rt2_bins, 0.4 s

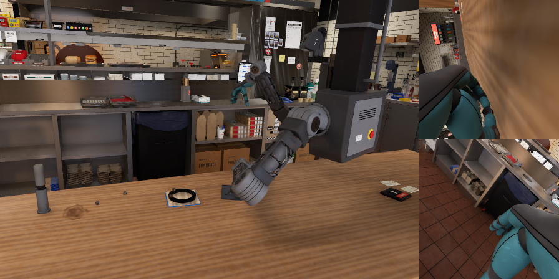R 597 13 373, 0 0 -100, 100 -1 0, 96, tips 15 -12 123, 21 106 124, 4 106 125, -13 107 122. L 389 88 10, 69 -48 -55, 56 83 -2, 4, tips 18 -33 107, 18 -59 108, 7 -45 63, -10 -43 56. Base. Camera -581 1252 623, 73 -63 -27, -65 -76 3

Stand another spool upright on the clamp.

0 128 128 128 128 128 128 0 128 128 128 128 128 128 128 128 128 128 128 128 128 128 125 128 128 128 255 127 128 128 128 128 128 128 128 128 128 128 128 128 128 128
